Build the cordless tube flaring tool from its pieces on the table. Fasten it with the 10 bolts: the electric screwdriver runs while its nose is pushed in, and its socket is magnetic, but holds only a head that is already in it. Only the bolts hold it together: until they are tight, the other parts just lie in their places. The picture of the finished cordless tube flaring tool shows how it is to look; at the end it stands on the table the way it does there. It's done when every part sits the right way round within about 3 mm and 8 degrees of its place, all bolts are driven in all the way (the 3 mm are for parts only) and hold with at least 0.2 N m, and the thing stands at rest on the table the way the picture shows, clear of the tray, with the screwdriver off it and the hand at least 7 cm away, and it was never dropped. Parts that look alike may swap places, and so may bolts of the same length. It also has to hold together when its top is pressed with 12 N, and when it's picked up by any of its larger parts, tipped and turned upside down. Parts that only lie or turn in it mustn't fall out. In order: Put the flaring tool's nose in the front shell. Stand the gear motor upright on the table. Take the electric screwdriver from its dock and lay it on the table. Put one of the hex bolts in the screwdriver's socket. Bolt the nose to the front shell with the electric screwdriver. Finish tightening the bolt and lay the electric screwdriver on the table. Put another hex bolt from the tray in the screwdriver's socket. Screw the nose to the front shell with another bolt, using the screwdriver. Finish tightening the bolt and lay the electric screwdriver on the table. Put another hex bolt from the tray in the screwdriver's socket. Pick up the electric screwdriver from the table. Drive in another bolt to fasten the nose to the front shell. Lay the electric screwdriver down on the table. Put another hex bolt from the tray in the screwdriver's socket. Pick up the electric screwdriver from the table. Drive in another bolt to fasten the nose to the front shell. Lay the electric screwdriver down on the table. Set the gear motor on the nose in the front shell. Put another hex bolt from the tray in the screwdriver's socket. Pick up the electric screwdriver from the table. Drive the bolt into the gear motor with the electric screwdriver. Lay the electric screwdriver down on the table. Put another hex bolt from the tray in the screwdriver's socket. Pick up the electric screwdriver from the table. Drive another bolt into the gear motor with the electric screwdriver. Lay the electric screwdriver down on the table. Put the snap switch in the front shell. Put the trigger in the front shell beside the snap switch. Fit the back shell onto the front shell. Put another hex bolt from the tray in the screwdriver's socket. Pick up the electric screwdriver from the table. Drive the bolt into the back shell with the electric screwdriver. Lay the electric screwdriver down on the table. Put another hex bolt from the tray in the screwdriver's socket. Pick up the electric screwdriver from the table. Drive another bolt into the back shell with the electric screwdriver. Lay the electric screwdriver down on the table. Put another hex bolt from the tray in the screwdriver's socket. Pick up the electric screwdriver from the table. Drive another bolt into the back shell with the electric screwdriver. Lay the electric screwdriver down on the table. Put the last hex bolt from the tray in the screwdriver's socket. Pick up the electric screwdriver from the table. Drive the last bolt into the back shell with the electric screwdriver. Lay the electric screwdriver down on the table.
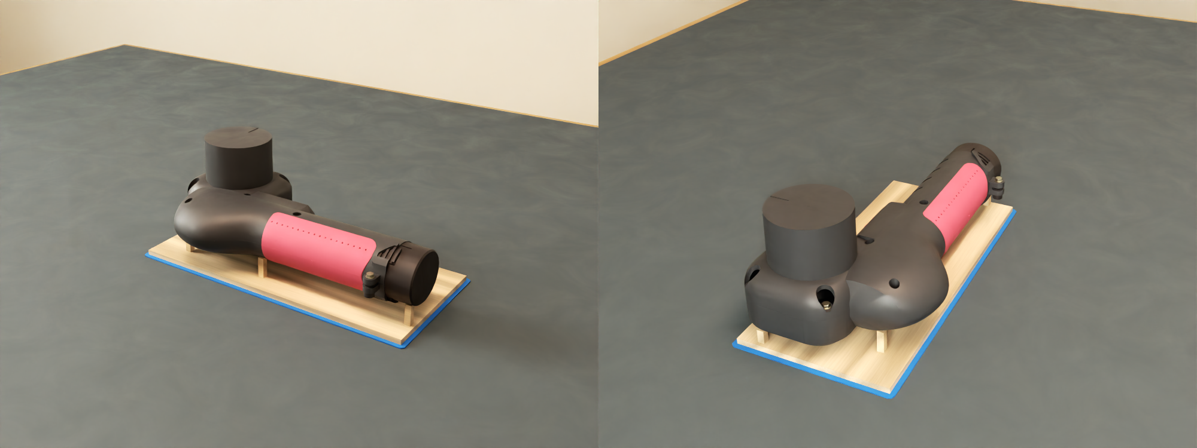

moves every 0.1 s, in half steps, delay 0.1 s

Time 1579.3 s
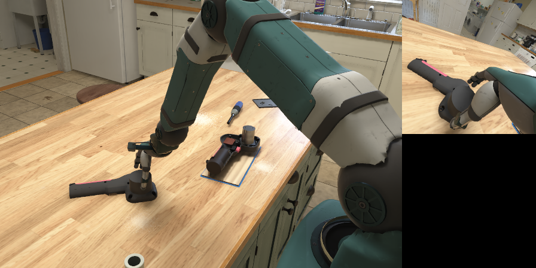C528 R465646457475597493473500596090t515494624i524599625m507599625e516521394

R502512500t500506500i500494500m500494500
hold
R500500500t500505500i500494500m500494500
Rt500505500i500494500m500495500
Rt500506500i500494500m500495500
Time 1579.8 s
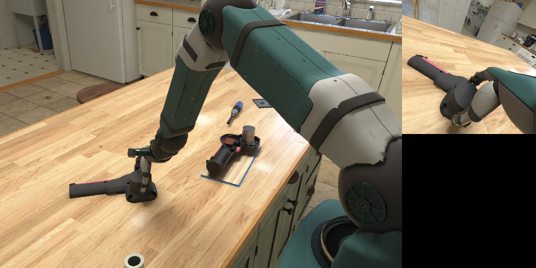C528 R465649457475597493474500596077t515500624i524592625m506593625e515524395

Ri500494500m500495500
Rt500505500i500494500m500495500
Rt500505500i500494500m500495500
Rt500505500i500499500m500495500
Rt500505500i500501500m500495500
Rt500503500i500498500m500499500
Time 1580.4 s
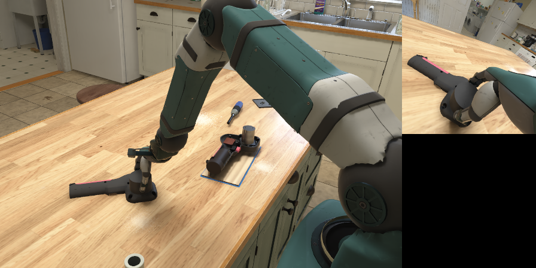C528 R465649457475597493474500596059t515510624i524583625m506585625e515524395

Rt500510500i499494500m500496500
Rt501517499i499490500m500492499
Rt501518498m500491498
Rt501519497i499489499m500490498
Rt501519498
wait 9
R500496500502496496500
R498492502503490492500
R496492502505484488500t500518497i500489499m500490499
R496496500507480487500
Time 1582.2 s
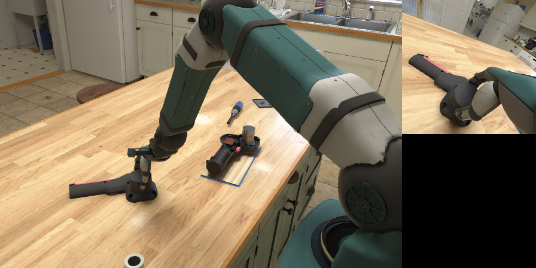C528 R465648457479597493469500595054t516512624i524581625m506582625e515523395

R498498498507478485500m500491499
R498498498507478485500
R496498498507478485500
R496498498507478485500
R496498498507476485500
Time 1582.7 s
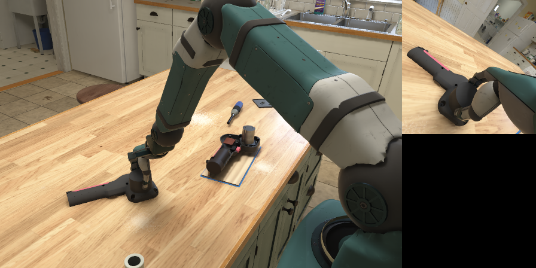C528 R465648457493600497451499587054t516512624i524581625m506582625e514523394

R496498498509476487500
R496500498509476487500
R498502496509478487500
R498500496511478487500
R498500496511476487500
